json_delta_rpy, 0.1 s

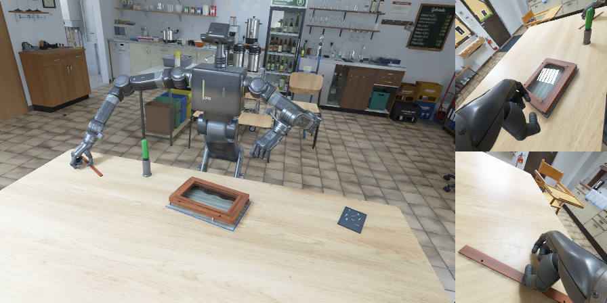R 464 -586 3, 14 14 -98, 85 -52 4, 15, tips 17 26 107, 17 68 108, 6 44 74, -10 40 66, -22 39 59. L 433 307 225, -12 -13 -98, -78 63 1, 13, tips 17 -27 106, 18 -67 107, 7 -44 74, -10 -40 66, -21 -39 59. Base. Camera 1499 377 779, -87 -17 -45, -23 97 7

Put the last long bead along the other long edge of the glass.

{"right": {"position": {"x": -6.6, "y": 4.0, "z": 0.9}}}
